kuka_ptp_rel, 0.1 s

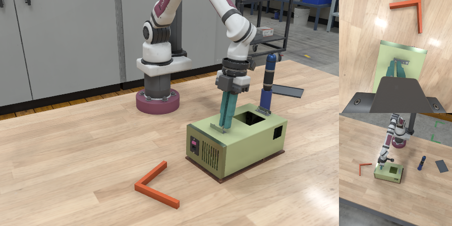R joints 0 37 87 -27 64 65, 460 -34 141, 2 -14 -99, -97 -23 1, 6. Camera 1120 -579 583, -78 44 -44, 49 87 0

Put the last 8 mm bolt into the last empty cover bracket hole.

PTP_REL {A1 0.00, A2 0.19, A3 0.12, A4 0.08, A5 -0.37, A6 0.18}
GRIP(0.1)
